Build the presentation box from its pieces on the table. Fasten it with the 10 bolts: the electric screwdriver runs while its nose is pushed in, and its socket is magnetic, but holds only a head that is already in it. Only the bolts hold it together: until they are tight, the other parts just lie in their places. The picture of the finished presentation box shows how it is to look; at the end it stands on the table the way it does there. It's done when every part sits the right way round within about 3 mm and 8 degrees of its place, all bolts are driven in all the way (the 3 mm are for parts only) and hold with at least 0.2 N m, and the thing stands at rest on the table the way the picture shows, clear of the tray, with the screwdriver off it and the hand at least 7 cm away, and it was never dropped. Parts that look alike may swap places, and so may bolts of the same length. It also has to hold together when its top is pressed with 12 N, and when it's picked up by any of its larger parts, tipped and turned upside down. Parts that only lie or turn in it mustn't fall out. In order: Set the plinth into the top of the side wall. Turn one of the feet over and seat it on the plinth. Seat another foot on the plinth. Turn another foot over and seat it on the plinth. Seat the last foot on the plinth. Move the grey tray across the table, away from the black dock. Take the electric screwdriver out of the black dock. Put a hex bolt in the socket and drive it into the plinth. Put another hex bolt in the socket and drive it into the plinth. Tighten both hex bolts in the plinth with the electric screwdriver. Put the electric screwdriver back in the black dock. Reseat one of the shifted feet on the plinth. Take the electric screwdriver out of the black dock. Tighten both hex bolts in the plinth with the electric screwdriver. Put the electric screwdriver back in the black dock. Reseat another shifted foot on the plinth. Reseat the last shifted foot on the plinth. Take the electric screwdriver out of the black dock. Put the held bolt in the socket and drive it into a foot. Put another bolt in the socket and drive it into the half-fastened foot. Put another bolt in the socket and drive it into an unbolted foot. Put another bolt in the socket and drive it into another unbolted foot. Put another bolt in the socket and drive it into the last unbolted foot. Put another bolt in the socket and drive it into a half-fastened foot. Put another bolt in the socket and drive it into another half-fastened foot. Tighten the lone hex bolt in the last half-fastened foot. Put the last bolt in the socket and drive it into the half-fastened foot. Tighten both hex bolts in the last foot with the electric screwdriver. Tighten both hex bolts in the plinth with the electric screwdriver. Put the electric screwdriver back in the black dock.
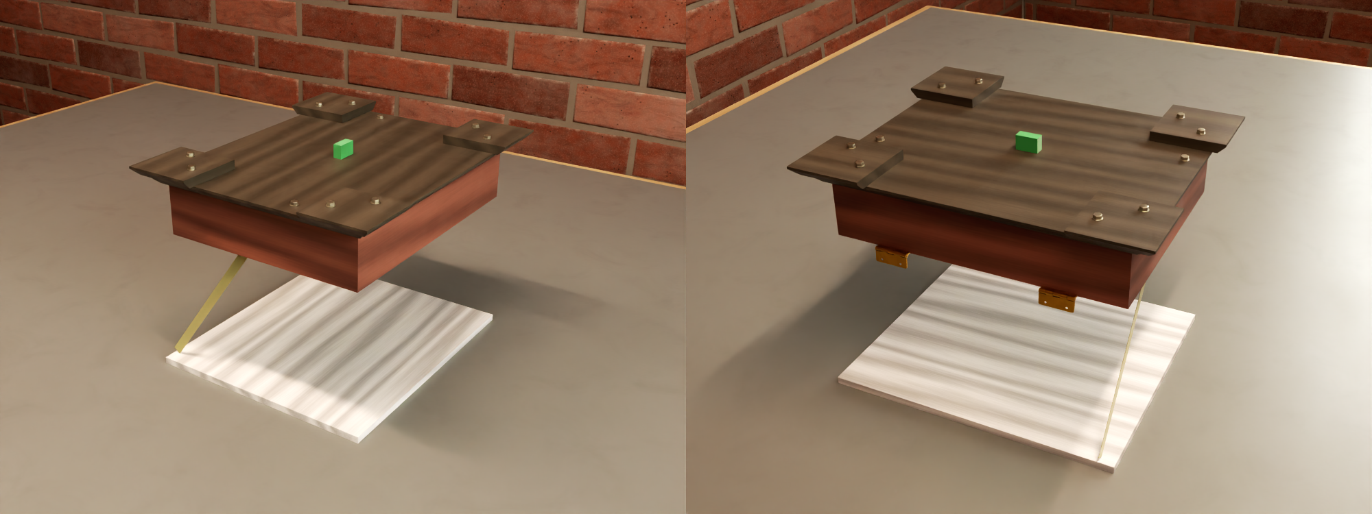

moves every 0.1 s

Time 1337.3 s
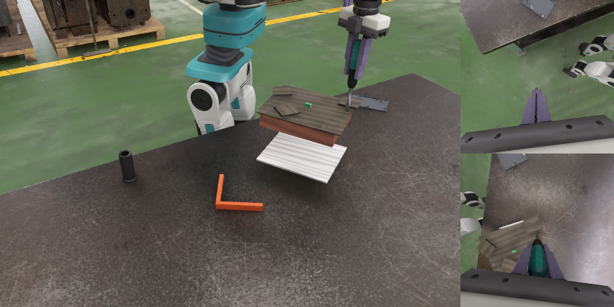C537 R587628510499600499548500412028e513571519 L626640698500600501404500472002e584593756

R500499502500553499500
R500498502500553499500e499496501
R501498502500553499500
R501499502500554499500
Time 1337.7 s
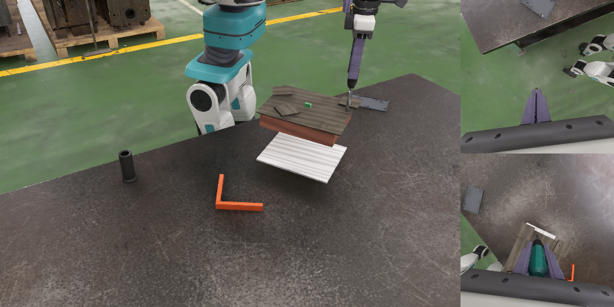C537 R586628511500600500469500405028e513570519 L626640698500600501404500472002e584594755

R501499502500554500500
R501499502500553499500
R501499502500553500500e499495500
R501499502500543500500
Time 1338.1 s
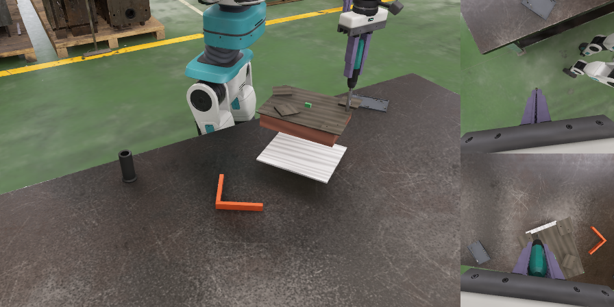C537 R587628512500600500409500457028e513569519 L626640698500600501404500472002e584594755

R500499501500521500500
R500499501500505500500
hold
hold
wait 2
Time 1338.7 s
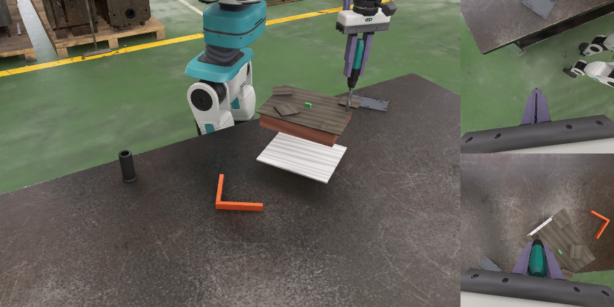C537 R587628512500600500403500475028e513569519 L626640698500600501404500472002e584593756

R499499501501501500500
hold
hold
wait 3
R500500501
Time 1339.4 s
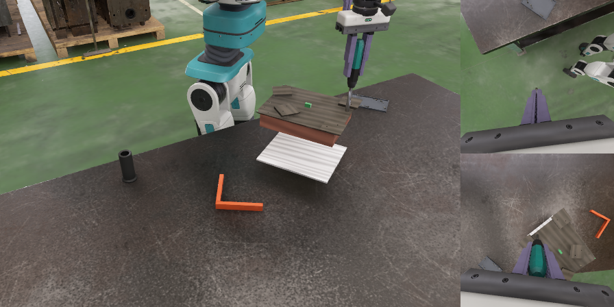C537 R587628512501600500403500476028e512569519 L626640698500600501404500472002e584593756

R500501501
R499502500
hold
hold
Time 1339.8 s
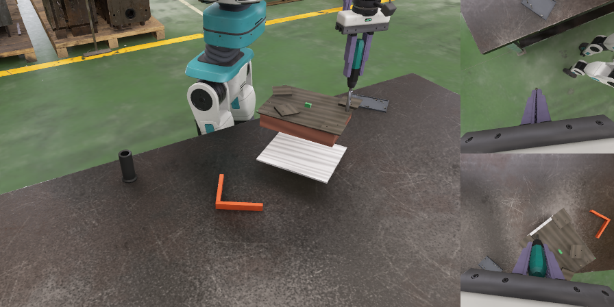C537 R587628512501600500403501476028e512569519 L626640698500600501404500472002e584593756

hold
hold
hold
hold
hold
hold
R499503500
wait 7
R499503500
R500503500501505501500
R501503501501523501500
R502503501500541501500
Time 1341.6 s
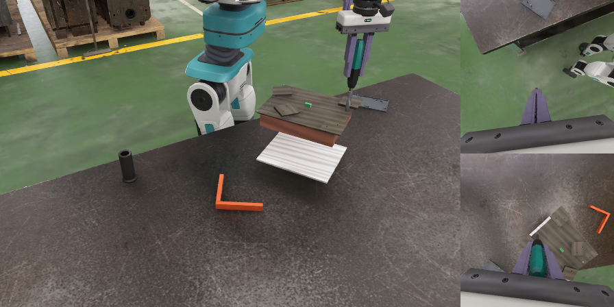C537 R587628512500600500400500491028e513569519 L626640698500600501404500472002e584593756

R501502500500548500500
R501503499501548500500
R501503499501545500500
R501503499501541501500
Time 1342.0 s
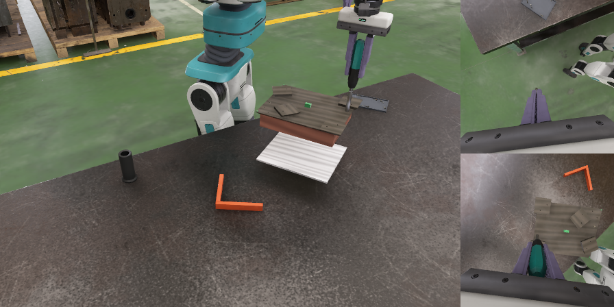C537 R588628512500600500418501558028e514568520 L626640698500600501404500472002e584593756

R501503499501537500500e501497502
R500503499501533500500
R500502499501527500500
R500503499501521501500
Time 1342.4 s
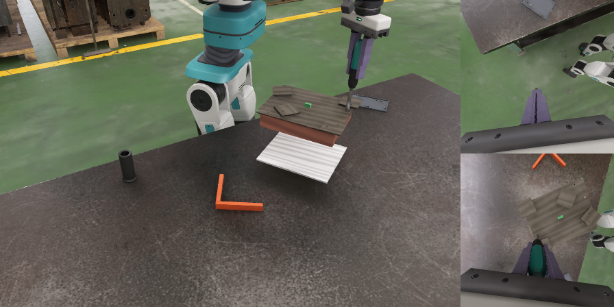C537 R588628512500600500455500589028e514567520 L626640698500600501404500472002e584594755

R500503500501514501500
R499503500500508500500
R499503500500504500500
hold
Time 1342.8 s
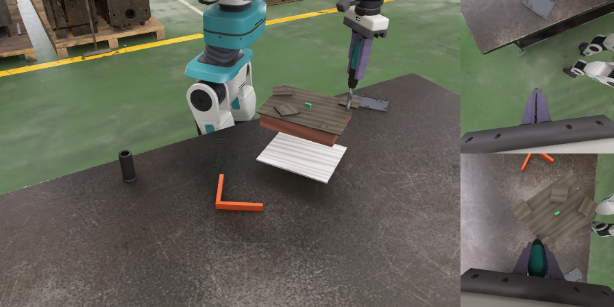C537 R588628511501600499468501595028e514567520 L626640698500600501404500472002e584594755

hold
hold
hold
R499502500
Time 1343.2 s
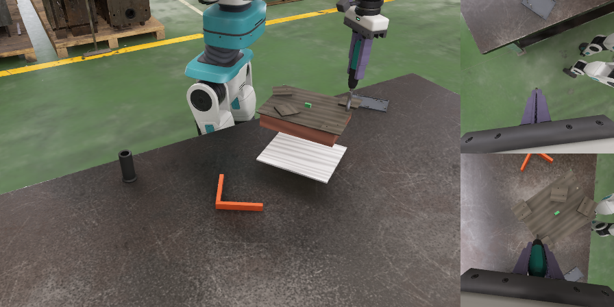C537 R588628511500600500469501595028e514567521 L626640698500600501404500472002e584594755

R499500500
R499499500
hold
hold
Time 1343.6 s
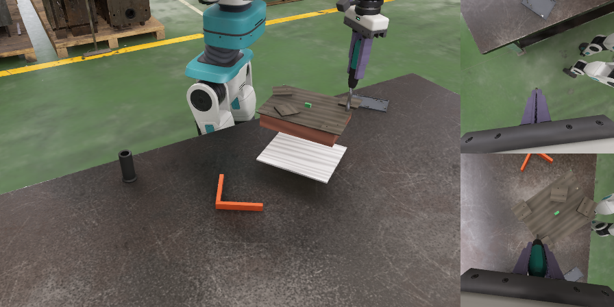C537 R588628511501600500469501595028e514567520 L626640698500600501404500472002e584594755

R499500501
hold
hold
hold
